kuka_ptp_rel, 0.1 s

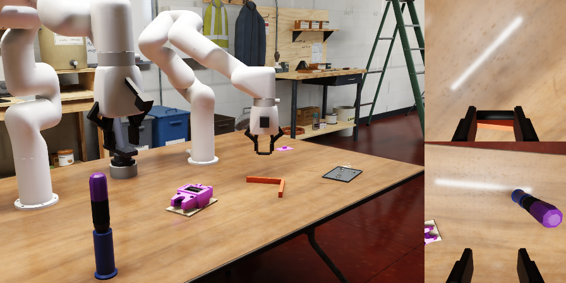R joints 31 0 -23 108 0 71 4, 533 -264 281, 0 0 -100, 7 -100 0, 50. L joints 114 42 -120 158 44 55 91, 351 381 108, 0 1 -100, 72 70 1, 42. Camera 1303 -649 472, -75 62 -24, 64 77 -2

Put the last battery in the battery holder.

R: PTP_REL {A1 -1.65, A2 1.78, A3 -1.06, A4 -2.14, A5 0.82, A6 0.77, A7 -4.12}
R: GRIP(50.8)
L: PTP_REL {A1 2.59, A2 1.11, A3 1.10, A4 -0.84, A5 1.00, A6 1.46, A7 0.48}
L: GRIP(32.0)
